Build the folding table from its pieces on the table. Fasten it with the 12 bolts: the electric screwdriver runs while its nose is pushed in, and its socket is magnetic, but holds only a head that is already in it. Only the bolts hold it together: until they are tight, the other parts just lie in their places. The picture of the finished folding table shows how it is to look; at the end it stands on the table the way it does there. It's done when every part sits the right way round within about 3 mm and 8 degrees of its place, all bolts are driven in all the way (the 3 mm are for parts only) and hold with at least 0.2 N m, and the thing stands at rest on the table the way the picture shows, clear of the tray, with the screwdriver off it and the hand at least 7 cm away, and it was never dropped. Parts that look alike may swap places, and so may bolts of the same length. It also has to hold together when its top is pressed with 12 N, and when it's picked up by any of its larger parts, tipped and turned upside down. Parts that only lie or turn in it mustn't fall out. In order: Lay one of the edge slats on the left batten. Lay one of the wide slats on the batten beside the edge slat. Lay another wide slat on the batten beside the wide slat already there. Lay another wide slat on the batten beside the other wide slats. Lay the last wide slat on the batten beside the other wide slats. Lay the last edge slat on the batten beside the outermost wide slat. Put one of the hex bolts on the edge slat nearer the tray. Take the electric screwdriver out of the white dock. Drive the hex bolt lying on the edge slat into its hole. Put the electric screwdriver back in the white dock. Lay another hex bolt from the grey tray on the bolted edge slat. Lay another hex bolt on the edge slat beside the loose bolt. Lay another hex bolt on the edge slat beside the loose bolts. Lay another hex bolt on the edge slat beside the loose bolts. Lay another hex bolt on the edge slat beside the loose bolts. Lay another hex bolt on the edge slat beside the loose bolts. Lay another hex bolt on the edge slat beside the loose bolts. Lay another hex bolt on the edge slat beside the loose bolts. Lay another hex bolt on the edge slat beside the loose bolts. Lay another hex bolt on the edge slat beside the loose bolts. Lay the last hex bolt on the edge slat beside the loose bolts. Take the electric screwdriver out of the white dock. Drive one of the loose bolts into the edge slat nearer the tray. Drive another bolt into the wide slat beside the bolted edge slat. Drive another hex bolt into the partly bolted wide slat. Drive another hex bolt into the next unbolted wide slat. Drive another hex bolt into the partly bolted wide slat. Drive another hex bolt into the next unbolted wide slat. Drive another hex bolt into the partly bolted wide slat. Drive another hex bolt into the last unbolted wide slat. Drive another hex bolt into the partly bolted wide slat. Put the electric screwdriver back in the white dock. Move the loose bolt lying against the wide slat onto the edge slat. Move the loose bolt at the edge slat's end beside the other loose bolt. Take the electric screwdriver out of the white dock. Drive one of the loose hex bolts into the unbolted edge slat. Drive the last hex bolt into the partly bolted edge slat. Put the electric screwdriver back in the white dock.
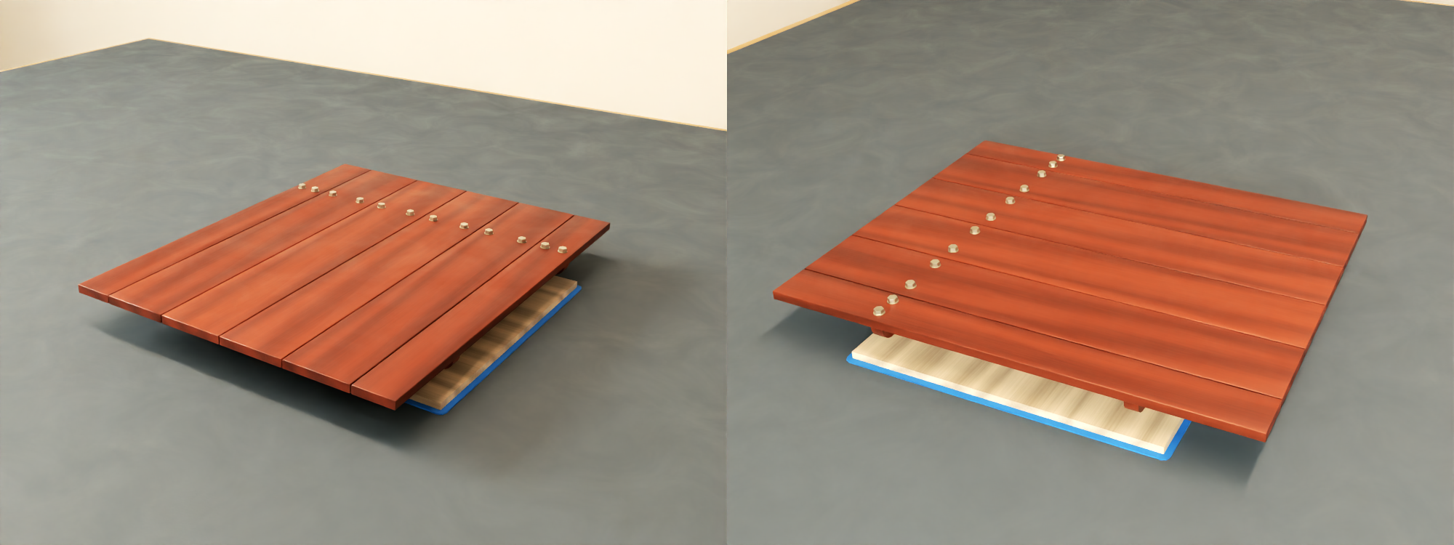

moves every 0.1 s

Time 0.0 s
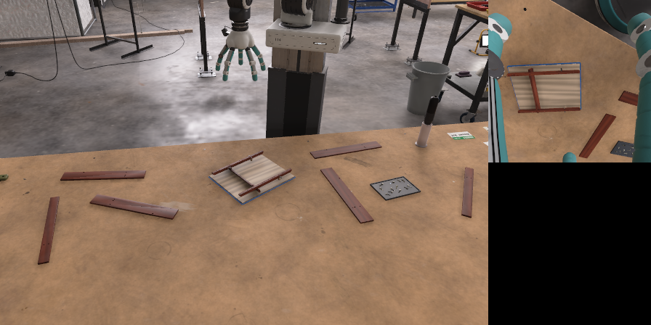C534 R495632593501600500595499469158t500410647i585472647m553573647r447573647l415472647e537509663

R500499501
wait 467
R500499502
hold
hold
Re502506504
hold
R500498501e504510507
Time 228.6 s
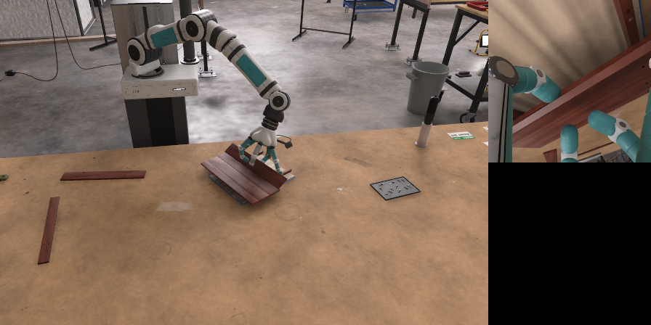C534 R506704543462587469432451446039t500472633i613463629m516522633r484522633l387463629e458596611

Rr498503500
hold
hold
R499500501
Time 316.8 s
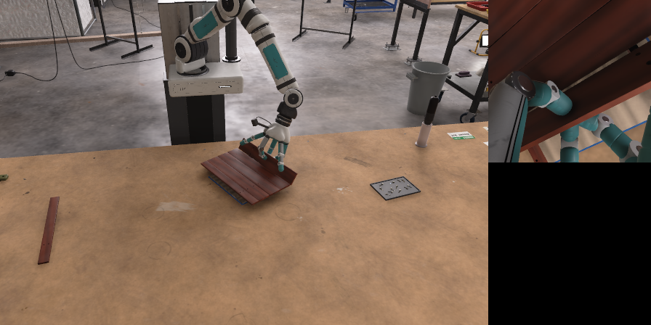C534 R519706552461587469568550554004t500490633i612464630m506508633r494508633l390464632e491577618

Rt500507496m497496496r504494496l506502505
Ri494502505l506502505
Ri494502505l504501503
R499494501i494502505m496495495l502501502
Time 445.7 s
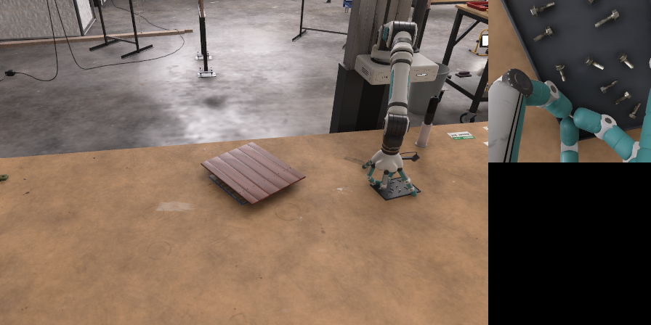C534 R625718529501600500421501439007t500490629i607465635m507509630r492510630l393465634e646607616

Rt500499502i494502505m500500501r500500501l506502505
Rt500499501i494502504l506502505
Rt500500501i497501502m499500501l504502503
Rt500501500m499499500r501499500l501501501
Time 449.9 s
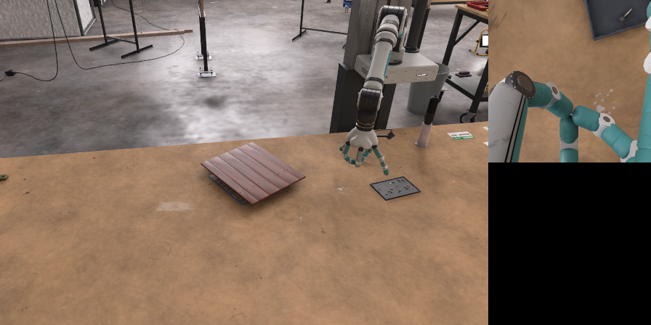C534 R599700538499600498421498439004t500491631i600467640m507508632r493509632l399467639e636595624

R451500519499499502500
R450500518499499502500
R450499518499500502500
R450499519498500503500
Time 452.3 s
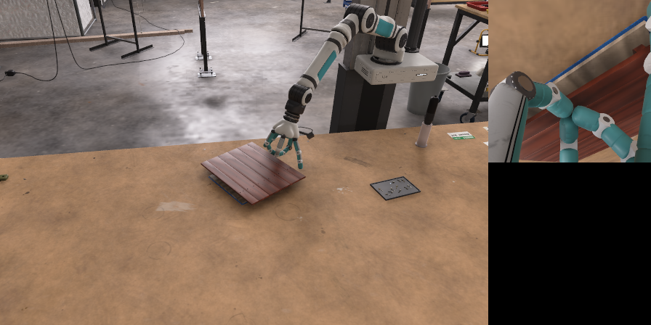C534 R530708561468591474429459444004t500491631i600467640m507508632r493509632l399467639e611597640

R502500501
R502503502
R502505502
R502506502
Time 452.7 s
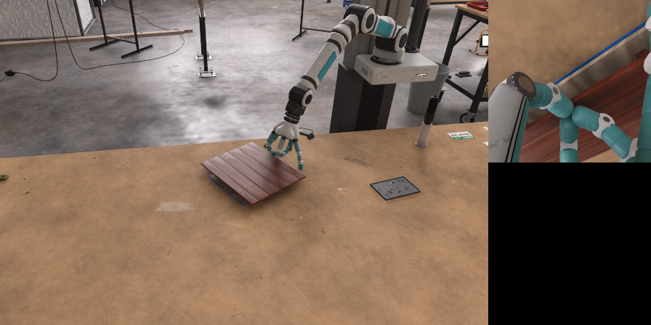C534 R530709562468591474429459444004t500491631i600467640m507508632r493509632l399467639e611598640

R501505501
R499502500r505498498
R498501499
R497501498
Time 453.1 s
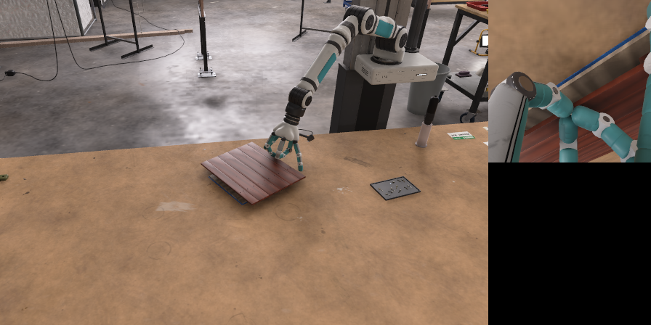C534 R530710561468591474429459444003t500491631i600467640m507507631r493507631l399467639e611599639

R498501498t500502499m498500500r502499500
hold
Rm499500501l496499497
Ri499501501l497499497
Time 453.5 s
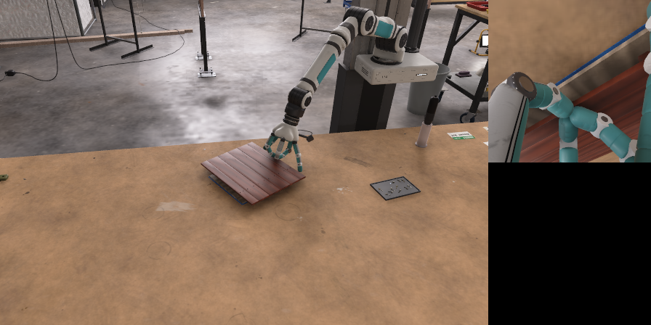C534 R530710561468591474429459444000t500492631i600467640m505505630r495506630l399467639e610600639

Ri499500500
hold
Ri499500500
Ri499501501
R499501500t500501499i500500501r501500500l498499499
Rt500499500i501500500m500501500r500501500l499500500
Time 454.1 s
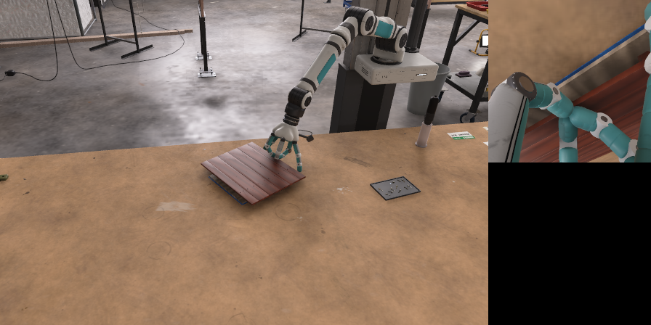C534 R530710561468591474429459444000t500491631i598468640m505505629r494505630l400468640e610600639

R499501499
R498501499m500501500r500501500
Rm500501501r500501501
R499500501t500499500m501503502r499503502
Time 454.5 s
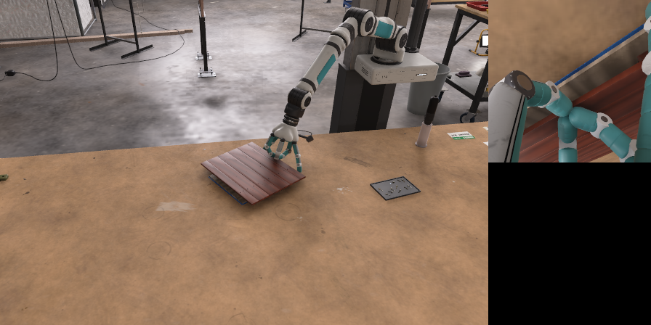C534 R529711560468591474429459444001t500490631i599468640m505505628r494505629l401468641e610600639

R500500501t500495500i499500500m504506502r496506502
Rt500492501i506498495m506510504r494510504l493498495
R500497501i510497492r494512505l491497493
R500493502t500497501i510497492m503505503r495510504l494498495
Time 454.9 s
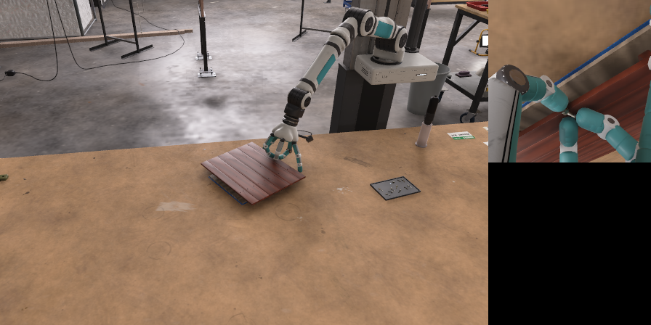C534 R529711560468591474429459444017t500483632i603466637m510512631r490513631l396467637e610600639

R500489502i507498495r497505503l496498496
R499487502m500500501r501499500l496498496
R497486501i503499498r502497499l494498495
R496486501i502499498m499500500r502497499l495498496
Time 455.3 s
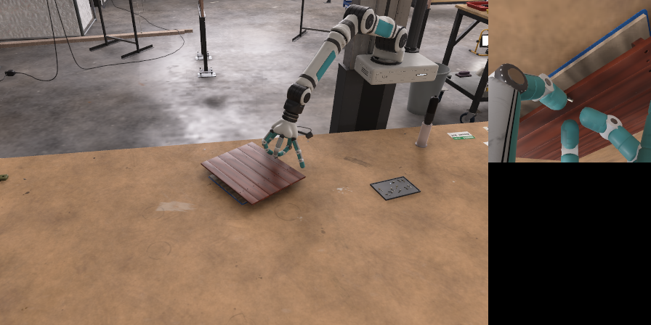C534 R528706561468591474429458444021t500482633i611464631m511514633r489516633l395466636e611598640

R497490501i502499498l496499496
R499495501l496499497
Rl496499496
Rl496499497
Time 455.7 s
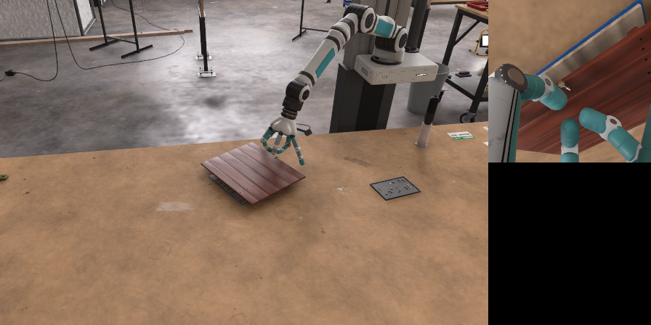C534 R527704561468591474429459444019t500482633i613463629m510514633r490515632l392465634e610597640

Rl496499496
hold
Rl497499497
hold
hold
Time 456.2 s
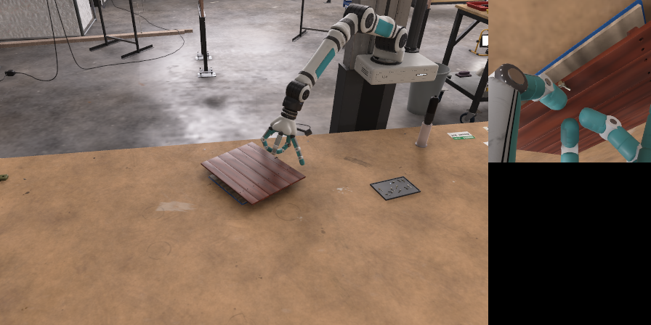C534 R527704561468591474429459444019t500482633i613463629m510514633r490514632l387464629e610597640

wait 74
R501495501
R500488502
R500479502
R501471501
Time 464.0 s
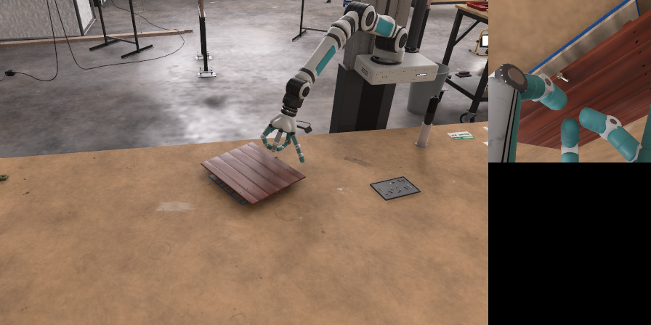C534 R527700561468591474429458444019t500482633i613463629m510514633r490514632l387464629e611595641

R502470500
R501474500
R501482501
hold
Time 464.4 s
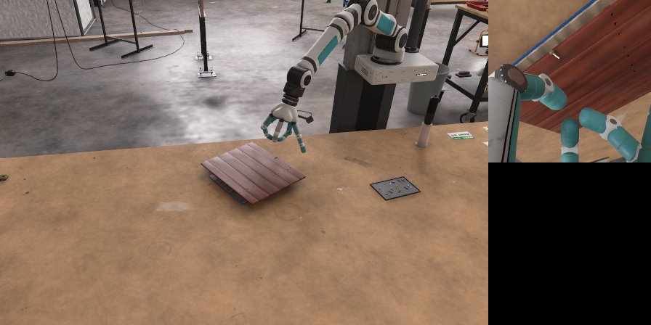C534 R527689561468591474429458444019t500482633i613463629m510514633r490514632l387464629e613590643

hold
hold
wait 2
Rt500498503i499500501m502502503r498502503l501500501
Rt500482512i493502506m511515512r489514512l507502506
